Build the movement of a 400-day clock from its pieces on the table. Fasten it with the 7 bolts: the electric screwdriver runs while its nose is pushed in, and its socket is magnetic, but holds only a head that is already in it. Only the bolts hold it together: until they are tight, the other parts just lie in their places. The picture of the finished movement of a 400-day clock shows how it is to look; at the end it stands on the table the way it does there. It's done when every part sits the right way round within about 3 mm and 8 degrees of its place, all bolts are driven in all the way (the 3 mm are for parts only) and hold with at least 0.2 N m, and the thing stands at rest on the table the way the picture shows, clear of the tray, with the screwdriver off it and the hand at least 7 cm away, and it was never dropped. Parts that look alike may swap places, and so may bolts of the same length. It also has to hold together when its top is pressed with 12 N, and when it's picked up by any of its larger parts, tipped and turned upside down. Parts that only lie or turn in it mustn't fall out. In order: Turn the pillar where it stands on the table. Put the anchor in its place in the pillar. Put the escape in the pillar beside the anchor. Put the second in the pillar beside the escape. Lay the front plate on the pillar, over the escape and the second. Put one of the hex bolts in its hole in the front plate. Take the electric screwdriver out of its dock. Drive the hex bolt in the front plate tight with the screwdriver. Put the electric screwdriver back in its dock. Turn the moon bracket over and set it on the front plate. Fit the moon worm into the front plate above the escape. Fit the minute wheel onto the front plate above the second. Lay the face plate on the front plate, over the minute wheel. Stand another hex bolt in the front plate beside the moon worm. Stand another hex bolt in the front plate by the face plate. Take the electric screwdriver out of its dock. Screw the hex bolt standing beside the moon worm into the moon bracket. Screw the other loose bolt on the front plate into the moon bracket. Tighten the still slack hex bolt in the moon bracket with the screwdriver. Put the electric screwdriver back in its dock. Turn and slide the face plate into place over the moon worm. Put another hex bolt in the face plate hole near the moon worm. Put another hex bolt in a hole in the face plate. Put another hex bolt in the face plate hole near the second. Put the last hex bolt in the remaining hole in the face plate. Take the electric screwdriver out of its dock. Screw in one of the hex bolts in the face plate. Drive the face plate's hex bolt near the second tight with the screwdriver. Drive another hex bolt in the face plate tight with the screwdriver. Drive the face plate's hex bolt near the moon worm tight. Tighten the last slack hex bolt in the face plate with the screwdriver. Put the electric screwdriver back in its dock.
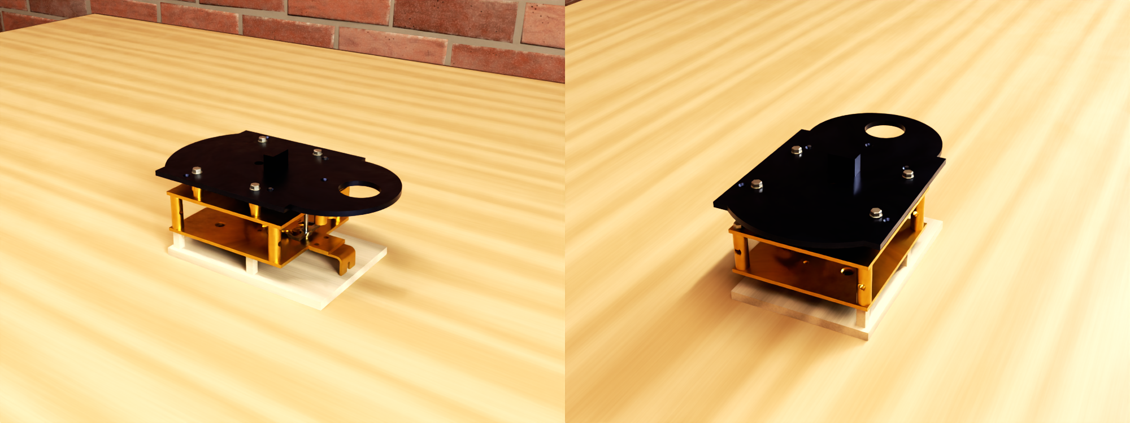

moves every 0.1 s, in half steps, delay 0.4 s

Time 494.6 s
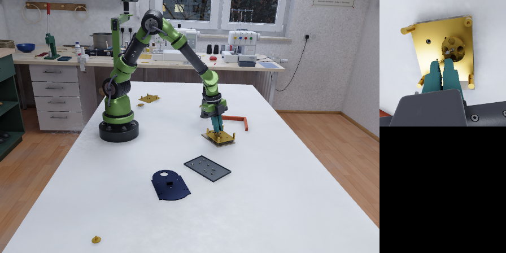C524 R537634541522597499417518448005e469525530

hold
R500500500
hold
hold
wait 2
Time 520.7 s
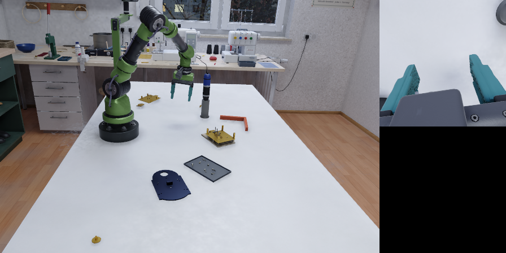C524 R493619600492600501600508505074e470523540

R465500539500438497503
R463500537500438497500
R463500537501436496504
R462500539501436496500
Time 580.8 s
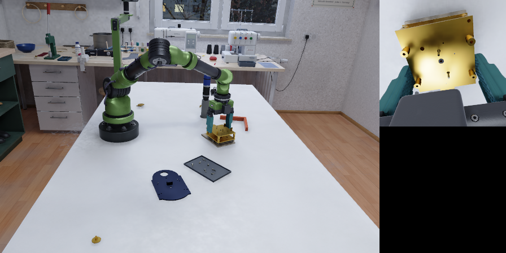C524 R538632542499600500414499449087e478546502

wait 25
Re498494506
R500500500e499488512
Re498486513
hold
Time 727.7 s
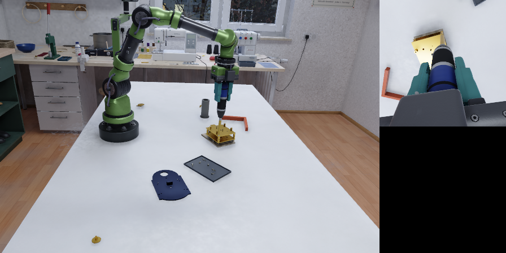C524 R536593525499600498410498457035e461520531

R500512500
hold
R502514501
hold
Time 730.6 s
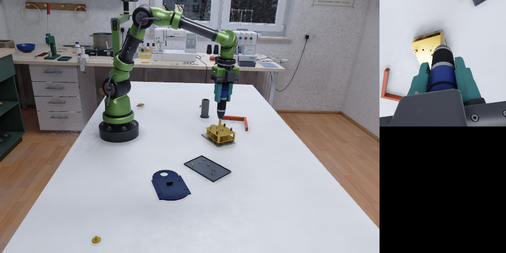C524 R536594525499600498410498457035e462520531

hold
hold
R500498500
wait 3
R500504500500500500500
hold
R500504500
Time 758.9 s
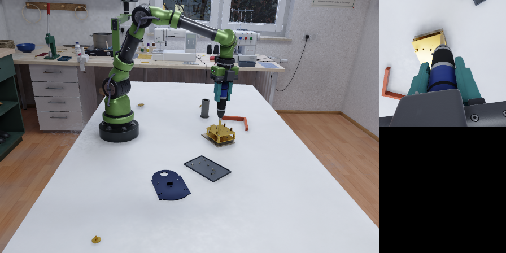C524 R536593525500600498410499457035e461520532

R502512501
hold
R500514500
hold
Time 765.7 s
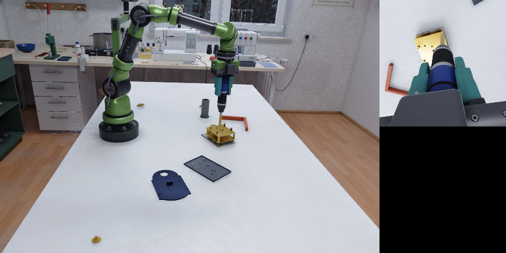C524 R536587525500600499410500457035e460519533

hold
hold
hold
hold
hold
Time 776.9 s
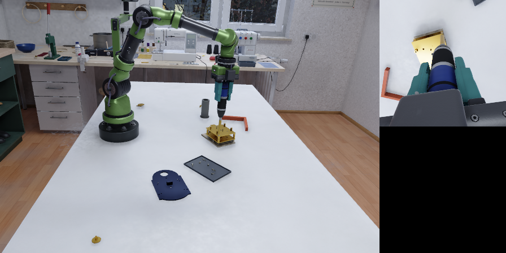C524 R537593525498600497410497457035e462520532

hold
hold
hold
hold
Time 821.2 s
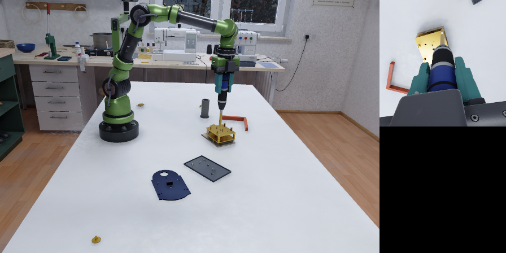C524 R536586525500600499410500457035e459519533

R500520500
R500512500
hold
hold
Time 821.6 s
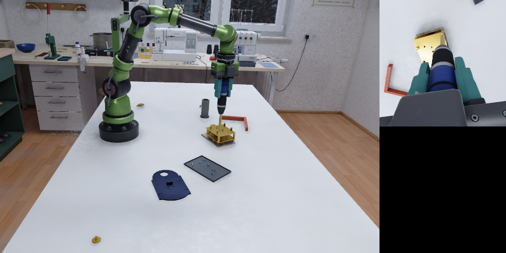C524 R536591525500600499410500457035e460519533

hold
hold
hold
hold
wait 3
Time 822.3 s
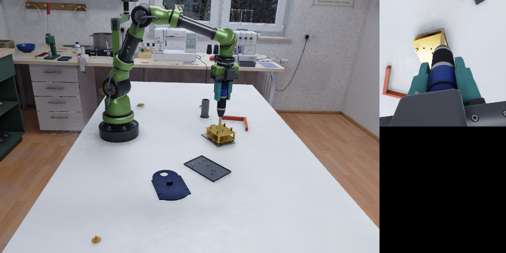C524 R536592525500600499410500457035e460519533

hold
hold
hold
hold
hold
hold
R499498502498500499500
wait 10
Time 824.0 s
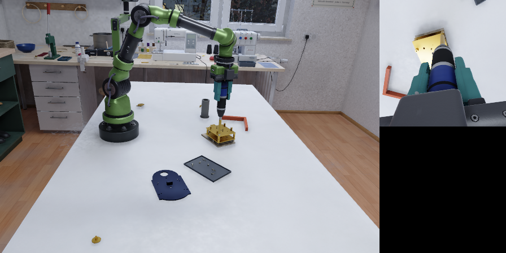C524 R536593525501600498410500457035e460519533

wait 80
R500502500
R500506500
R500506500
hold
hold
hold
hold
hold
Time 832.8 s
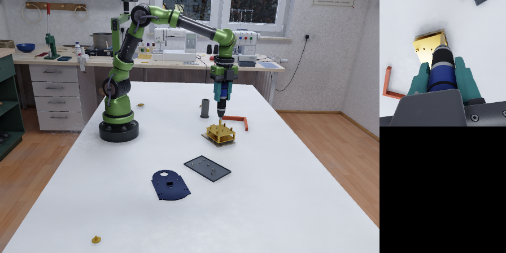C524 R536593525501600498410500457035e460519533

hold
hold
hold
hold
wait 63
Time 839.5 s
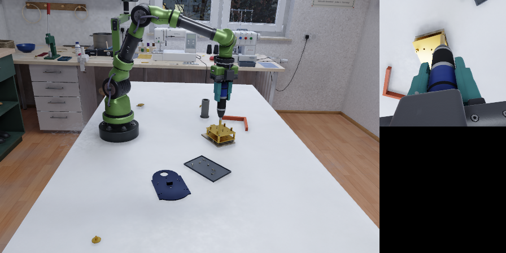C524 R536593525501600498410500457035e460519533

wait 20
R497502500
hold
R496504499
hold
R500502497
hold
hold
R501504498
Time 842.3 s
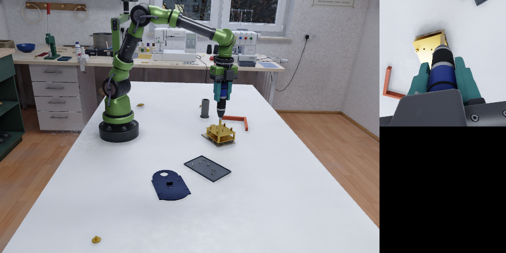C524 R536593525502600498410501457035e459519533

hold
R503502500
R502502501
hold
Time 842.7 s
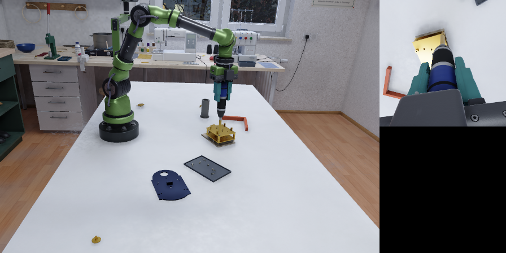C524 R536593525502600498410501457035e460519533

R500502503
R499502502
R498502503
hold
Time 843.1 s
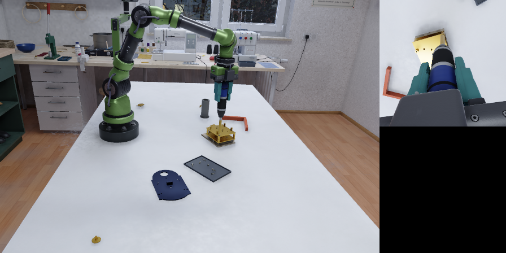C524 R536593525501600498410500457035e460519533

R497504500
hold
R500504497
hold
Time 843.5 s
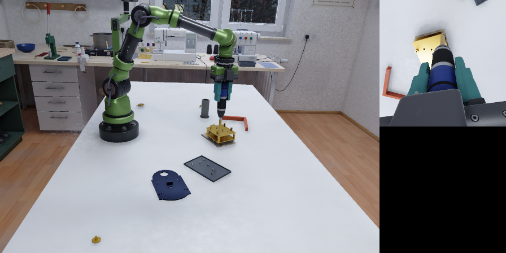C524 R536593525501600497410500457035e460519533

hold
hold
hold
hold
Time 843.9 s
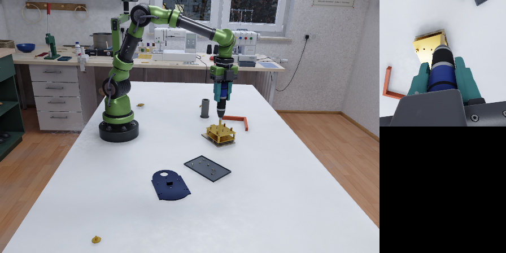C524 R536593525501600498410500457035e460519533

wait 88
R499504502
R500506500
R500506500
hold
hold
hold
hold
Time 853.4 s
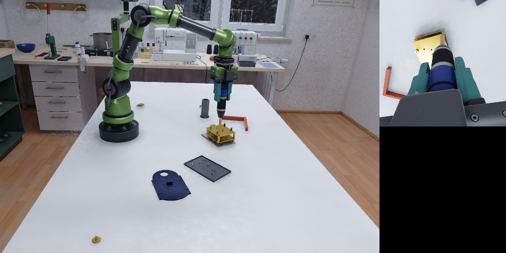C524 R536593525501600498410500457035e460519533

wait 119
R500504500
hold
R500504500
R500506500
hold
R501506498
hold
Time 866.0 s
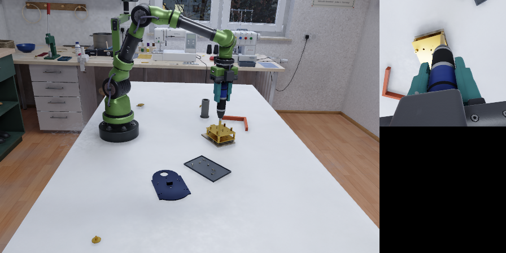C524 R536594525501600498410500457035e460519533

R500506500
hold
hold
hold
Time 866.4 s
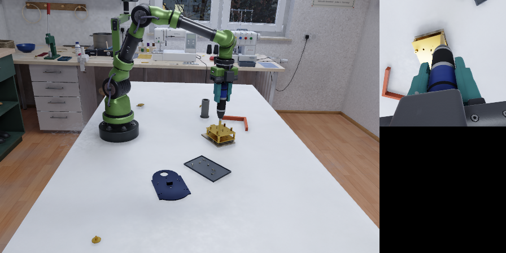C524 R536594525501600498410500457035e460519533

hold
hold
hold
hold
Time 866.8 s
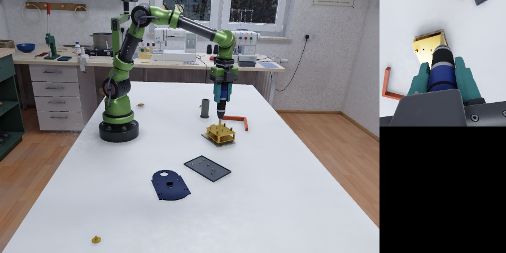C524 R536594525501600498410500457035e460519533

hold
hold
hold
hold
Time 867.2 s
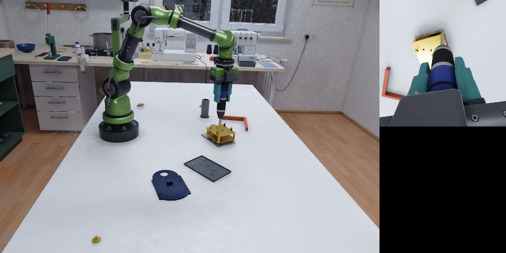C524 R536594525501600498410500457035e460519533

hold
hold
hold
hold
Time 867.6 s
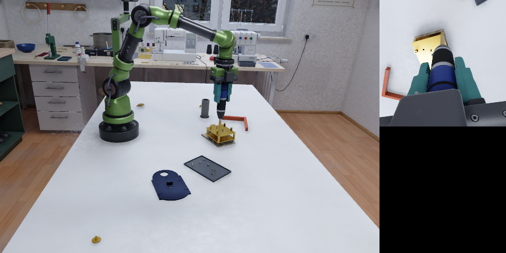C524 R536594525501600498410500457035e460519533

hold
hold
hold
hold
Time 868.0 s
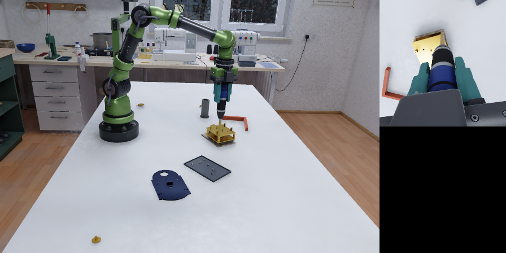C524 R536594525501600498410500457035e460519533

hold
hold
hold
hold
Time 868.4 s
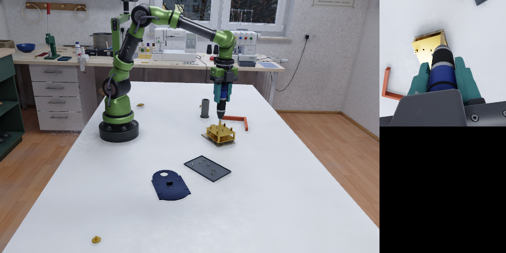C524 R536594525501600498410500457035e460519533

R500506500
R500508500
R500510500
R500512500
hold
R502510501
hold
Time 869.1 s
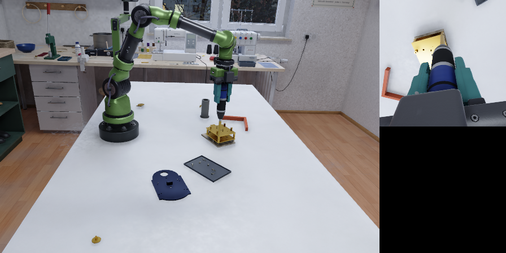C524 R536595525501600498410500457035e460519533

hold
R500510500
hold
R501510498
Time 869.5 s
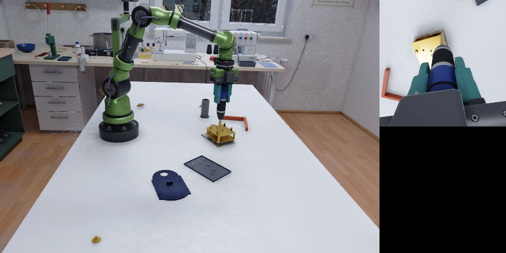C524 R536595525500600498410499457035e461520533

hold
R500510500
R500510500
hold
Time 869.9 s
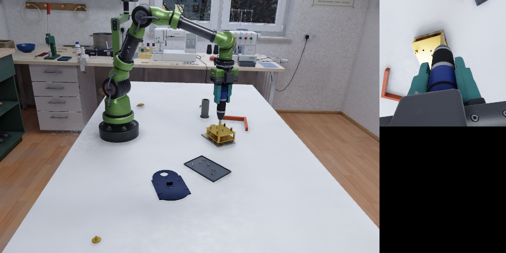C524 R536595525500600498410499457035e461520533

hold
R500510500
R500512500
hold
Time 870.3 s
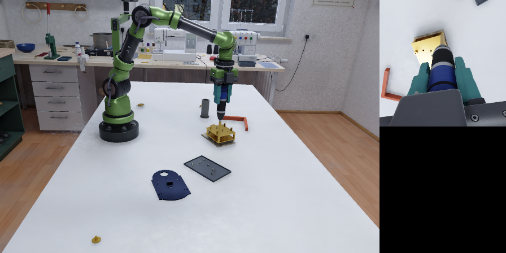C524 R536596525501600498410500457035e461520533

hold
hold
R500514500
hold
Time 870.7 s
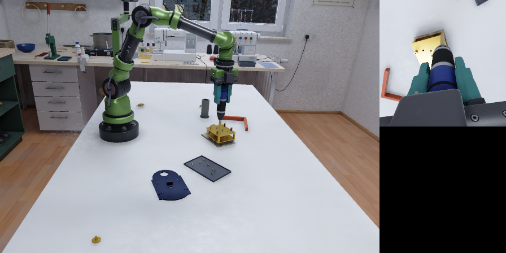C524 R536596525501600498410500457035e461520533

hold
hold
hold
R500516500
hold
hold
hold
R498518499
hold
R500518500
R500520500
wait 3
R499522502
hold
R500522500
hold
hold
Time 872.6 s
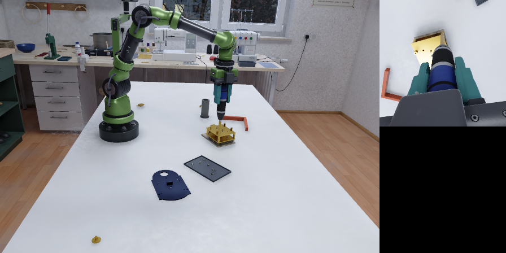C524 R536596525501600498410500457035e461520533

hold
hold
hold
hold
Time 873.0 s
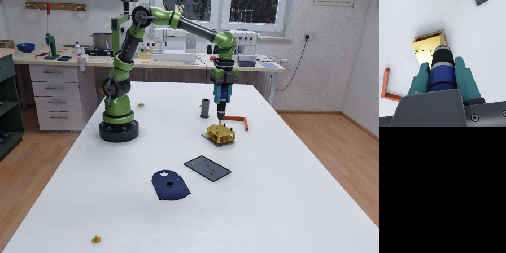C524 R536596525501600498410499457035e461520533

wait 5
R497514500501498498500
R497500500501494498500
R496492499501494498500
R494494495504494495500
R489498492507494490500
R482498487511498485500
R478500486511500481500
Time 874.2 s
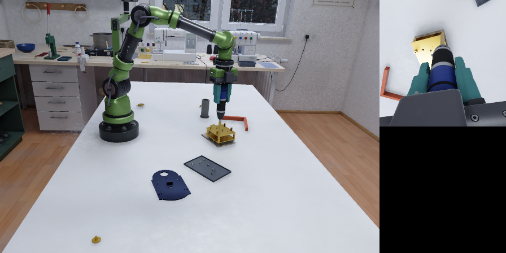C524 R536595525502600498411501454035e460519533

R477500488511500481500
R486498492505500489500
R500496500500500500500
R511492505497498508500
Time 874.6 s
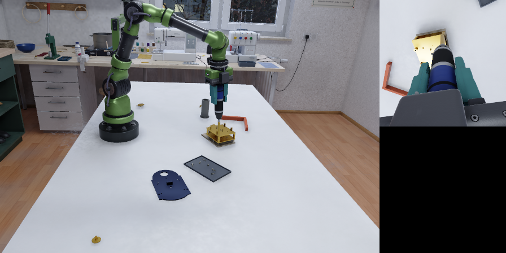C524 R532595522513599505413514453035e452516534

R516490509493498513500
R521488512491500513500
R525488513489500515500
R517492510492500514500
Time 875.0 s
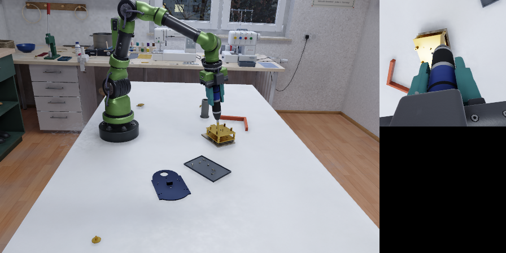C524 R531595522514599506413515453035e450516534

hold
R502498501
hold
hold
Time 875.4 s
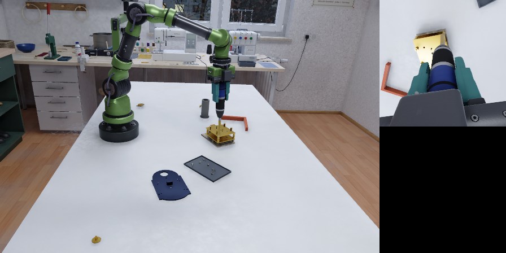C524 R535593525503600499412502452035e458519533

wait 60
R500496500
R500492500
R499484502
R499472509500498500500
R499458522500496500500
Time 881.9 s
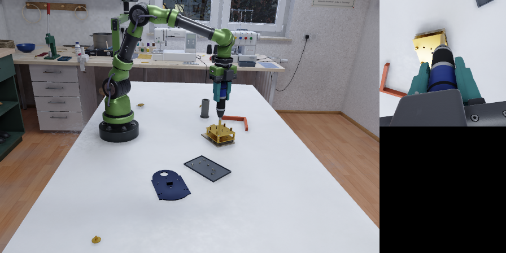C524 R535593525503600499412502452035e459519533

R496446546499490502500
R494442570499484502500
R489450583500482500500
R487462589500482500500
